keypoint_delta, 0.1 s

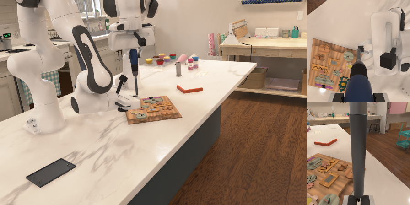R -107 406 1159, 80 15 58, 59 0 -81, 4. L -98 215 1165, 1 100 -1, -88 0 -48, 34. Camera 567, -2 35 94, 100 6 0

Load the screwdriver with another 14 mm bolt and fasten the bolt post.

R500499500492502510507502490 L500501500509500505491500495
